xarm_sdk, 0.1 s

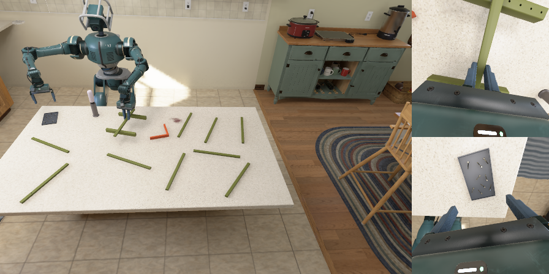R 500 -345 132, 1 0 -100, 26 -97 0, 110. L 655 249 94, 14 -3 -99, -25 -97 0, 17. Base. Camera 2133 647 1150, -76 9 -64, 7 100 5
right.set_servo_cartesian([500.1, -344.5, 132.4, 180.0, -0.3, 15.2])
right.set_gripper_position(850)
left.set_servo_cartesian([654.7, 248.8, 94.5, -179.7, -8.5, -14.6])
left.set_gripper_position(133)
base.move(0.0, 0.0, 0.0)

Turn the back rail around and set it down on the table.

right.set_servo_cartesian([500.0, -344.4, 132.3, 179.9, -0.3, 15.2])
left.set_servo_cartesian([647.4, 254.1, 97.5, -178.1, -7.1, -26.8])
left.set_gripper_position(0)
